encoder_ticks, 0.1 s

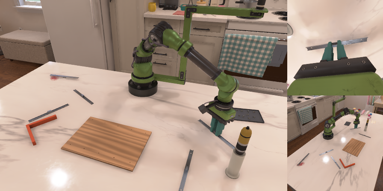R joints -32 51 38 80 -53 72 -83, 288 418 47, 0 -1 -100, -66 -75 1, 17. Camera 988 351 632, -79 -28 -54, -33 95 -1
1679,2623,2476,2956,1448,2868,1103,17

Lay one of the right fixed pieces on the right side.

1752,2589,2471,3001,1467,2856,1086,0
